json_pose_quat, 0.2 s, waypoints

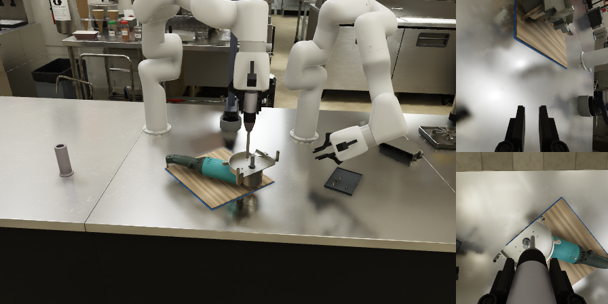R 511 72 307, 19 1 -98, -1 -100 -1, 38. L 381 334 92, -13 -85 -51, -48 -40 78, 15. Camera 1468 48 674, -88 -3 -48, -5 100 3
{"right": {"position": [0.511, 0.072, 0.307], "rotation": [0.006, -0.995, 0.005, -0.097], "gripper": 0.038}, "left": {"position": [0.381, 0.334, 0.092], "rotation": [0.491, 0.833, -0.245, 0.068], "gripper": 0.015}}

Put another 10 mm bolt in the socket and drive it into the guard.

{"right": {"position": [0.513, 0.070, 0.292], "rotation": [0.005, -0.995, 0.003, -0.096], "gripper": 0.000}, "left": {"position": [0.386, 0.338, 0.091], "rotation": [0.471, 0.863, -0.178, 0.035]}}
